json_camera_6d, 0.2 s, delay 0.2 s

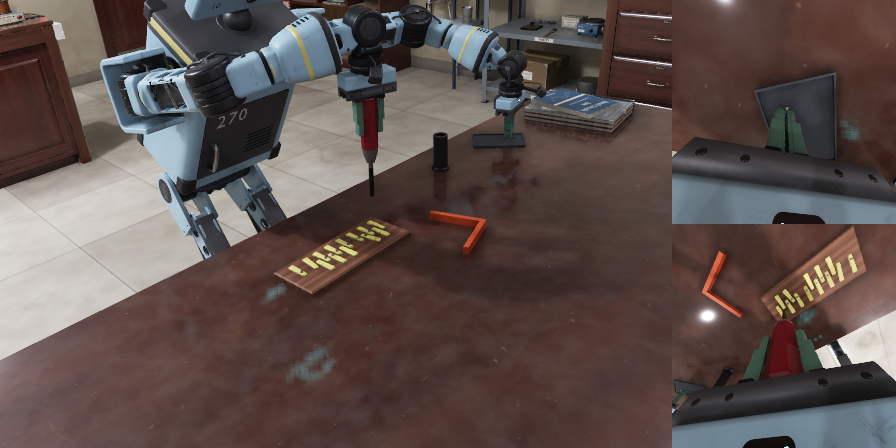R 70 -202 1317, 8 87 49, -91 26 -31, 33. L 516 -269 1886, 8 87 48, -56 44 -70, 2. Base. Camera 731, -8 -87 -48
{"right": {"position": [0.070, -0.202, 1.317], "rotation": [0.397, 0.421, -0.815, -0.915, 0.255, -0.313], "gripper": 0.033}, "left": {"position": [0.516, -0.269, 1.886], "rotation": [0.824, 0.215, -0.524, -0.562, 0.437, -0.703], "gripper": 0.002}, "base": [0.000, 0.000, 0.000]}

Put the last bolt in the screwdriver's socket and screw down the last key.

{"right": {"position": [0.070, -0.203, 1.317], "rotation": [0.397, 0.421, -0.815, -0.915, 0.255, -0.313], "gripper": 0.000}, "left": {"position": [0.513, -0.284, 1.875], "rotation": [0.816, 0.220, -0.535, -0.573, 0.428, -0.699], "gripper": 0.005}, "base": [0.000, 0.000, 0.000]}
